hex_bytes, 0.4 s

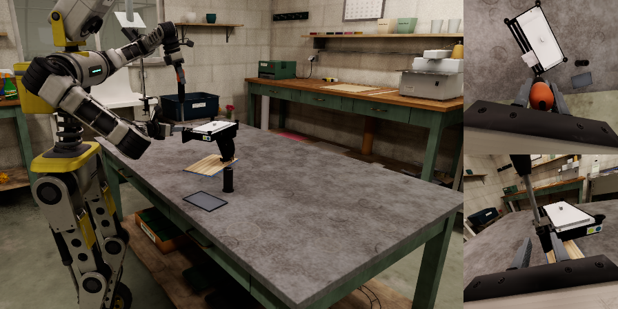R -241 364 1429, 55 18 82, 83 0 -56, 38. L -211 166 1466, 24 97 9, 33 0 -94, 34. Base. Camera 1336, 0 32 95, 100 0 0

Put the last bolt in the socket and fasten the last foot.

7FD7FA80F7F1802809A7D8087EF8077F37FB7F8C7E800800800
